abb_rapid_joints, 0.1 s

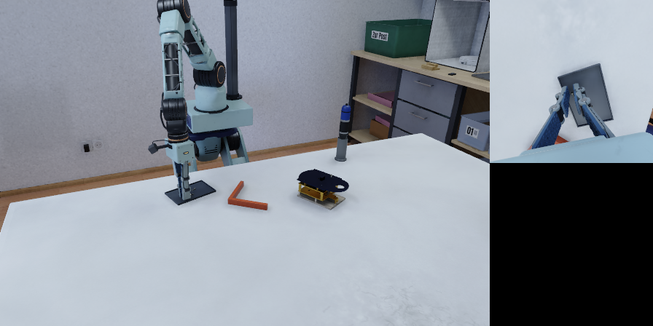R joints 43 39 17 108 -16 32 -119, 463 -226 26, 7 1 -100, -97 -22 -7, 12. Torso joints 296. Base. Camera 1581 -430 663, -85 32 -43, 35 93 -1
MoveAbsJ [42.6,38.8,17.2,108.4,-15.9,31.6,-118.7], vmax, fine, tool0;
g_MoveTo 12.2;
Set_torso [296.1];
Set_base [0.0,0.0,0.0];

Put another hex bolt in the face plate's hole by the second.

MoveAbsJ [42.5,39.2,17.1,108.3,-16.0,31.2,-118.6], vmax, fine, tool0;
Set_base [0.0,0.1,0.0];
